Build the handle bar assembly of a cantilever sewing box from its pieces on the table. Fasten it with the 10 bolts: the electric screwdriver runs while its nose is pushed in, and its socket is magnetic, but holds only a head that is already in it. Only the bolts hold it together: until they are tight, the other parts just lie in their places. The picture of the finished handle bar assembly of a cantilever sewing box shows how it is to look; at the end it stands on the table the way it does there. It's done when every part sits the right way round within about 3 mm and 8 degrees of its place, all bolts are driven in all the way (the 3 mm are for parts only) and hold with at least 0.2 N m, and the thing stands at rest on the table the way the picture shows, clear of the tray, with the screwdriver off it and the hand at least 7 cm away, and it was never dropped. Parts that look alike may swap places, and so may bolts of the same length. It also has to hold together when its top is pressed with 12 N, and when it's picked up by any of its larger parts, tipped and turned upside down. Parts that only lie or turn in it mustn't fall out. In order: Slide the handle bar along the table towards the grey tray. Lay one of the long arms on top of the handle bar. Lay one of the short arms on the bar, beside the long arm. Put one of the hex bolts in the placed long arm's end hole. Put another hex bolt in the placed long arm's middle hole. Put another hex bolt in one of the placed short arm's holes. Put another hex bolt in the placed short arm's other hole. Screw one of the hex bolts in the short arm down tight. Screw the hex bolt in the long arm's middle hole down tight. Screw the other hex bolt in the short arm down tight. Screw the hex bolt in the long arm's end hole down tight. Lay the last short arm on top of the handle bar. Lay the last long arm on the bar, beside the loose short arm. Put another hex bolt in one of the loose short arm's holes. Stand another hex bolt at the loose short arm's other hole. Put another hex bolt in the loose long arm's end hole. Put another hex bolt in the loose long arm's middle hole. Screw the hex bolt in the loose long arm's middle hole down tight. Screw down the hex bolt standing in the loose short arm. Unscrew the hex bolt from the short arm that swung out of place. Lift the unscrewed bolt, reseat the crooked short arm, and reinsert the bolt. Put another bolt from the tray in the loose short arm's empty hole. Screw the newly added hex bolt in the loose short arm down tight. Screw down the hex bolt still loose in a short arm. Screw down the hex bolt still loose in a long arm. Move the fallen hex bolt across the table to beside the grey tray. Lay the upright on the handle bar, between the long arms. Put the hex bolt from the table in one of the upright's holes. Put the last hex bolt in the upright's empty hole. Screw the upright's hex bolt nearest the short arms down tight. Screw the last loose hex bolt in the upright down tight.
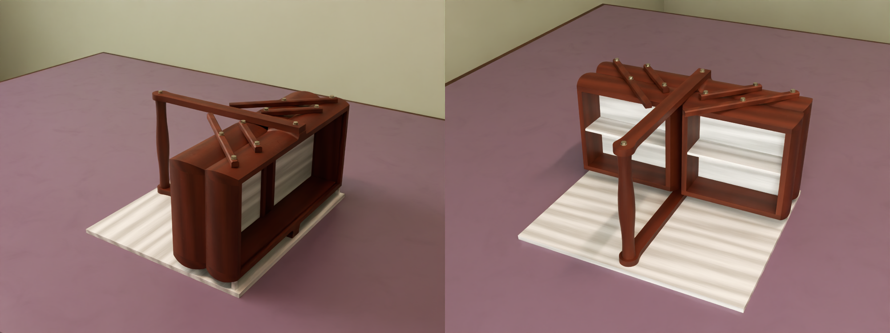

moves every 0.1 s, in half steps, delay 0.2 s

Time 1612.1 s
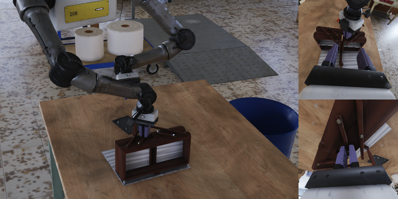C527 R503749656496600501400496501011e433666635 L491723693534537414407499463054e546687772

R500500503500382500500
R502498501500384500500
R500498500500384500500e515478498
R501500498500384500490
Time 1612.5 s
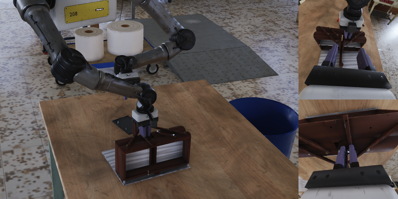C527 R503749655497600498428496431010e436662634 L491723693534537414407499463054e546687772

R501500498500384500500
R500500500500398500500
R498498499500440500500
R499500502
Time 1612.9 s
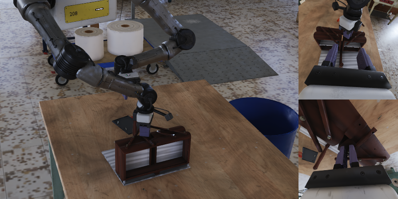C527 R504749654500600496505496400008e438658634 L491723693534537414407499463054e546687772

hold
hold
hold
hold
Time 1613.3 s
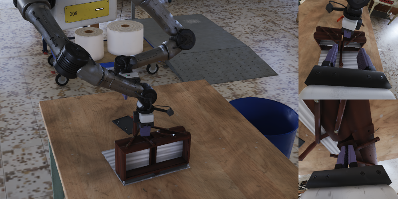C527 R504749653501600496521496402006e438658634 L491723693534537414407499463054e546687772

hold
hold
hold
hold
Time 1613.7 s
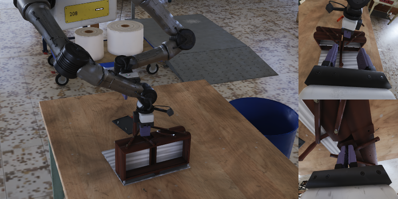C527 R504749653501600496521496402006e438658634 L491723693534537414407499463054e546687772

hold
R499500502500534500500
R499502502500584500500e496508502
R499502502502612501500
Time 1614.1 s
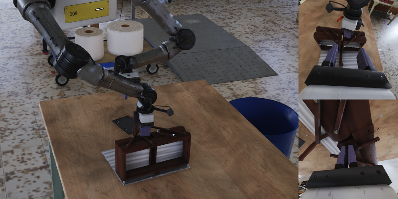C527 R504749653501600496511496401006e438659634 L491723693534537414407499463054e546687772

R499502502502620501500
R499502502500620500500
R500502503500620500500e490518502
R500502503503620500500
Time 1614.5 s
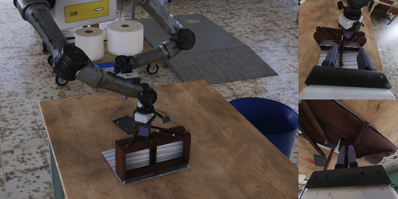C527 R503749654497600497432496427006e435662635 L491723693534537414407499463054e546687772

R500502503503620500500
R500502503500620500500e489520509
R502502504500620500500
R502502504501620498500
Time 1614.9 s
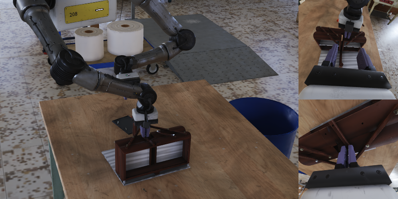C527 R503749656496600501400496508006e433666635 L491723693534537414407499463054e546687772

R502502504501620498500
R503502503501620498500e489524512
R505502504501620498500
R505502504501620498500
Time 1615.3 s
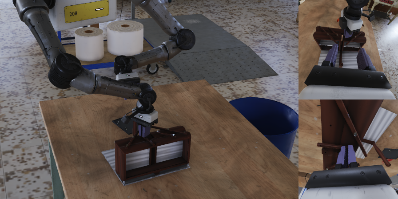C527 R504749657497600503435496576006e430672638 L491723693534537414407499463054e546687772

R503502503500620497500
R504502501500620497500e490526515
R504502501501620498500
R506502500501620498500
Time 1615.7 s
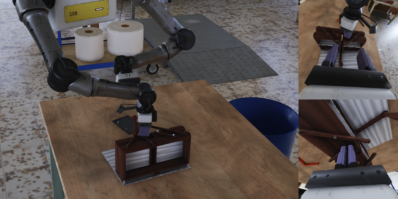C527 R505749657501600503529496596006e427677641 L491723693534537414407499463054e546687772

R506500500500620497500
R504500498498620499500e490528523
R504502498498620499500
R504502498498620499500
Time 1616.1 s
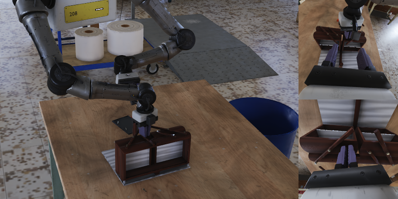C527 R506749655503600501593496537006e425684646 L491723693534537414407499463054e546687772

R503502497498622499500e490526529
R501502498498620499500
R501502498498616499514
R500500497500550500504
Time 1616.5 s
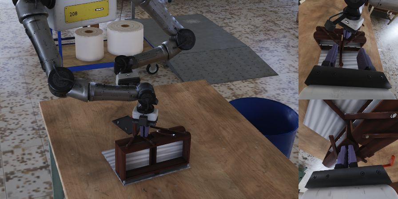C527 R506749654503600498592496460006e424690652 L491723693534537414407499463054e546687772

R500500497500454500500e500486482
R500500497498396499500
R500498497500382500500
R500498500500380500500e508470467
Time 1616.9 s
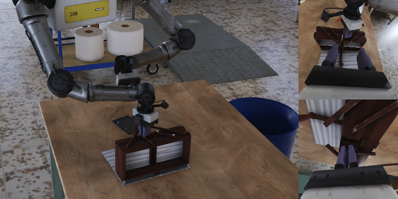C527 R506749653504600498592495462010e424689651 L491723693534537414407499463054e546687772

R500498500500380500500
R500500500500382500500
R502500501502382501500e513470474
R500500500502382501500
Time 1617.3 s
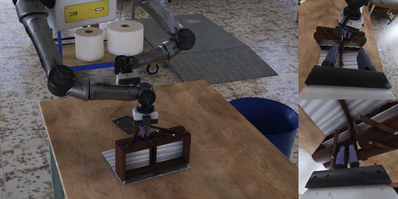C527 R507749655504600501587496549010e425683645 L491723693534537414407499463054e546687772

R501500498500380500500
R500500500500380500500
R500500500500380500500e513468482
R500500500500382500500
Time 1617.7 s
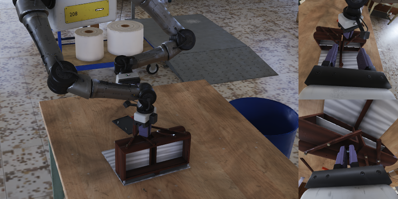C527 R506749657502600504527496596010e428677640 L491723693534537414407499463054e546687772

R500500500500382500500
R499500502502382501500
R500498500500380500500e515472486
R498498499500380500500
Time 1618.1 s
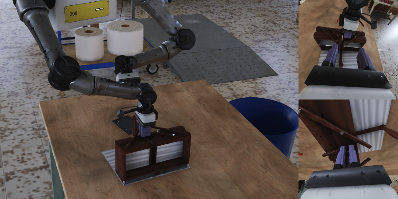C527 R504749657499600504442496582010e431671637 L491723693534537414407499463054e546687772

R498500499500382500500
R500500500500382500500
R500500500500382500500e515476495
R502500501500380500500
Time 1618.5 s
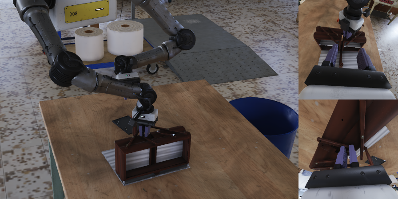C527 R503749656496600501400496495010e433666635 L491723693534537414407499463054e546687772

R502500501500380500500
R500500500500380500500
R498498499500380500490e512478495
R500498500500382500500
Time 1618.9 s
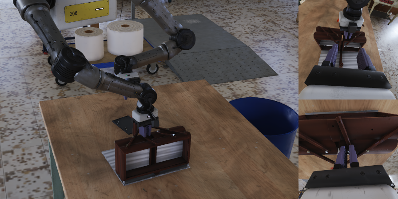C527 R503749655497600497433496426010e436662634 L491723693534537414407499463054e546687772

R500500500500382500500
R500500500500416500500
R499500502500464500500
hold
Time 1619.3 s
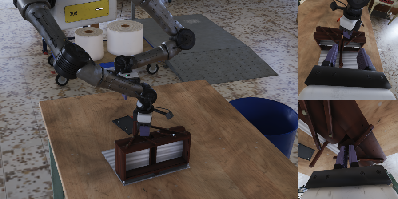C527 R504749653500600496517496402005e438658634 L491723693534537414407499463054e546687772

hold
hold
hold
hold
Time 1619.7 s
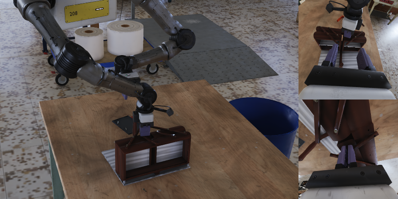C527 R504749653501600496521496402004e438658634 L491723693534537414407499463054e546687772

hold
hold
hold
hold
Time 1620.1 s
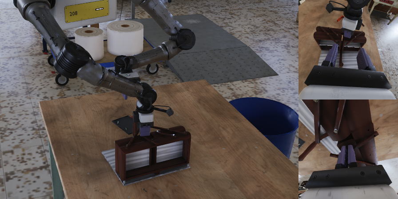C527 R504749653501600496521496402004e438658634 L491723693534537414407499463054e546687772

R500502500502518501500
R502502501502564501500e499506502
R500504500500604500500
R500504500498618499500
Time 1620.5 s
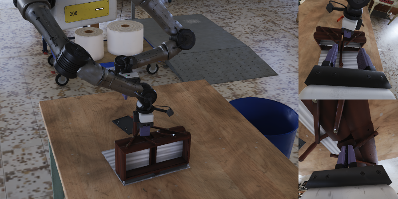C527 R504749653500600496509496400004e438659634 L491723693534537414407499463054e546687772

R500504500500620500500e489518504
R500504500500620500500
R502504501500620500500
R502504501500620500500
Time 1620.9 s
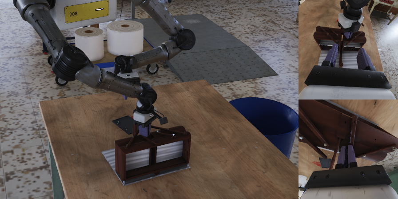C527 R502749655496600498422496437004e436662634 L491723693534537414407499463054e546687772

R500504503500620500500e488522505
R500504503498620499500
R502504501500620497500
R502504501501620498500e485524511
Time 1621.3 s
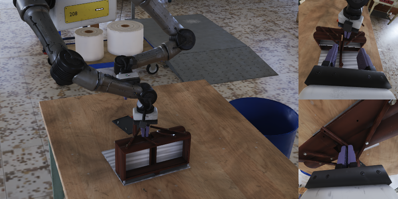C527 R503749656496600501402496521004e433667635 L491723693534537414407499463054e546688772

R502504501501620498500
R502504501500620500500
R502504501500620500500e488526514
R502504501501622498500
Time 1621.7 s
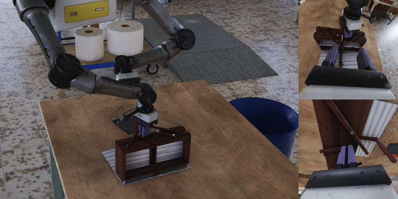C527 R504749657498600504446496584004e430672638 L491723693534537414407499463054e546687772

R502504501501620498500
R502502501500620500500
R503502500500620500500e490526520
R503502500498620499500
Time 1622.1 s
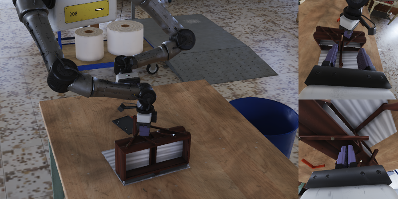C527 R506749656502600504542496590004e427678641 L491723693534537414407499463054e546687772

R503502500498622499500
R501502498498622499500e490528523
R501502498500620497500
R501500498500618500500
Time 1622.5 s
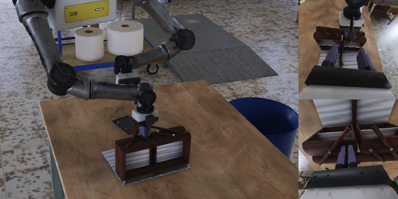C527 R506749655504600500597496522004e425684646 L491723693534537414407499463054e546687772

R503500500500620500500e495528533
R503502500498620499500
R501502498498582499514
R501500498500490500505
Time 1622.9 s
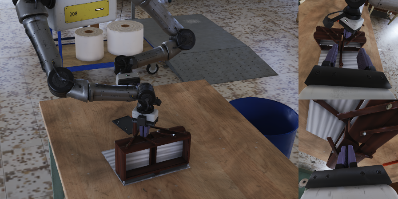C527 R505749653503600497578496438004e423690653 L491723693534537414407499463054e546687772

R501500498500414500500e504476471
R501500498500384500500
R501500498500380500500
R500500500501380498500e506470466
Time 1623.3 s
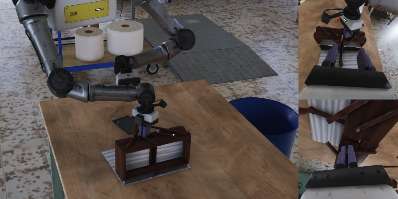C527 R506749654504600498597496474009e424687650 L491723693534537414407499463054e546687772

R498500499501380498500
R498500499500380500500
R500500500500382500500
R502500501500382500500e513468479
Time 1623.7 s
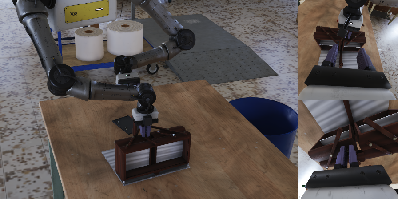C527 R506749655504600502580496560009e426681644 L491723693534537414407499463054e546687772

R500498500500380500500
R500498500500380500500
R499500502500382500500
R499500502500382500500e515472483
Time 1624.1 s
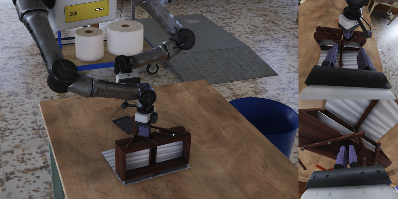C527 R506749657501600504503496600009e428675639 L491723693534537414407499463054e546687772

R500498500500380500500
R501498498500380500500
R500500500500380500500
R499502502500382500500
